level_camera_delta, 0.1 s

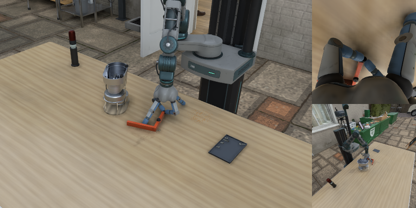R 67 890 1288, 0 100 0, 68 0 -74, 9, tips 0 -14 128, 121 0 141, 0 14 127, -122 0 140. Base. Camera 888, 2 54 84, 100 -3 0

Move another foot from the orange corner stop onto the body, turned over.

R500488499500500500497t500501498i497500504m500498499r505500504
